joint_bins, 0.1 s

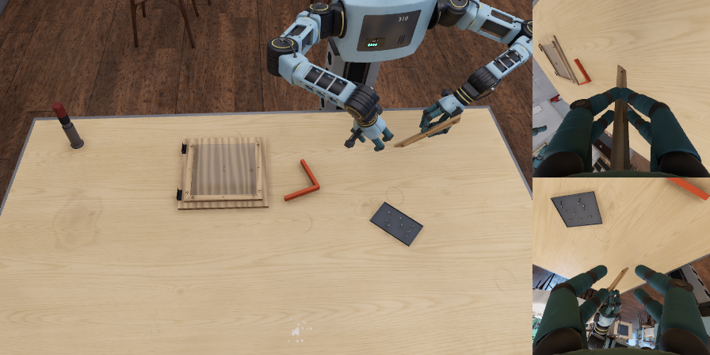R joints 102 43 -92 78 -58 92 3, 511 -166 1041, -17 40 -90, -83 -55 -8, 35, tips 19 -26 131, 19 26 131, -19 26 131, -19 -26 131. L joints 67 64 -75 126 94 -54 -48, 406 80 929, 11 -63 -77, 28 76 -59, 0, tips 19 4 131, 19 -6 132, -19 -15 132, -19 15 132. Torso joints 660. Base. Camera 1272 -632 1995, -58 11 -81, 18 98 1

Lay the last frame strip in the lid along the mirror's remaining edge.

126 126 129 125 132 129 128 81 128 128 128 128 128 128 128 128 128 128 128 128 129 127 125 132 116 136 128 0 128 128 128 128 128 128 128 128 128 128 128 128 128 128 128 128
